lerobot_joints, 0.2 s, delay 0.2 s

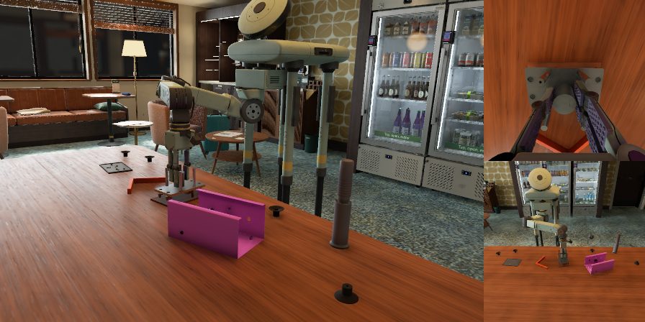R joints 17 105 -93 89 -75 87 -30, 720 260 76, 0 0 -100, 98 19 0, 34. Torso joints 580. Base. Camera 1309 1300 419, -61 -75 -24, -78 62 2
{"j1.pos": 17.4, "j2.pos": 105.0, "j3.pos": -92.9, "j4.pos": 89.0, "j5.pos": -75.1, "j6.pos": 87.3, "j7.pos": -30.0, "grip.pos": 28, "t1.pos": 580.0, "forward.pos": 0.0, "left.pos": 0.0, "turn_left.pos": 0.0}

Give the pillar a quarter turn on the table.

{"j1.pos": 17.1, "j2.pos": 105.6, "j3.pos": -91.5, "j4.pos": 88.3, "j5.pos": -74.5, "j6.pos": 89.3, "j7.pos": -37.6, "grip.pos": 0, "t1.pos": 580.5, "forward.pos": 0.0, "left.pos": 0.0, "turn_left.pos": 0.0}
